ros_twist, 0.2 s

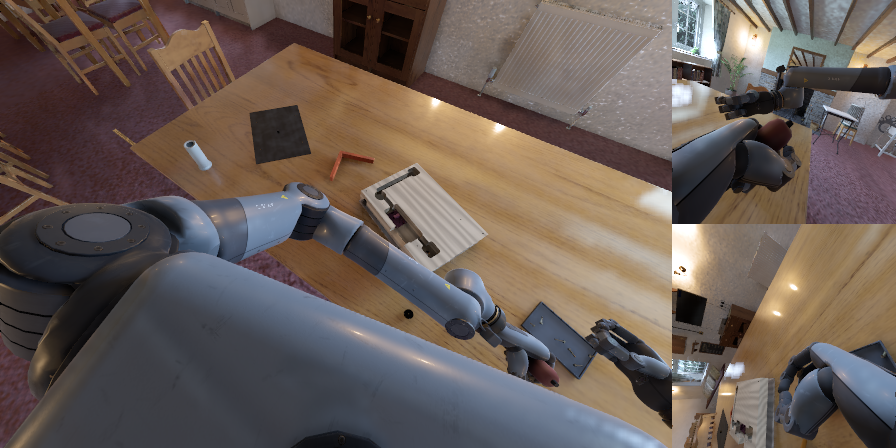R 325 -455 142, 35 94 1, 77 -29 -56, 0, tips 18 39 107, 24 50 109, 6 43 72, -13 41 64. L 169 -348 112, -75 -38 -53, -37 92 -13, 0, tips 38 -59 105, 24 -37 70, 6 -36 69, -13 -33 63. Base. Head 21 62. Camera 110 22 647, 44 17 -88, 36 -93 0

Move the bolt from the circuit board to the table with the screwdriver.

right_twist: {linear: {x: 0.000, y: 0.000, z: 0.000}, angular: {x: 0.00, y: 0.00, z: 0.00}}
right_gripper: {position: 0.000}
right_thumb: {thumb_x: 0.000, thumb_y: 0.000, thumb_z: 0.000}
right_index: {index_x: 0.000, index_y: 0.000, index_z: 0.000}
right_middle: {middle_x: 0.000, middle_y: 0.000, middle_z: 0.000}
right_ring: {ring_x: 0.000, ring_y: 0.000, ring_z: 0.000}
left_twist: {linear: {x: -0.004, y: -0.003, z: 0.010}, angular: {x: 0.00, y: 0.00, z: 0.00}}
left_gripper: {position: 0.000}
left_thumb: {thumb_x: 0.000, thumb_y: 0.000, thumb_z: 0.000}
left_index: {index_x: 0.000, index_y: 0.000, index_z: 0.000}
left_middle: {middle_x: 0.000, middle_y: 0.000, middle_z: 0.005}
left_ring: {ring_x: 0.000, ring_y: 0.000, ring_z: 0.000}
cmd_vel: {linear: {x: 0.000, y: 0.000}, angular: {z: 0.00}}
head: {pan: 0.00, tilt: 0.00}
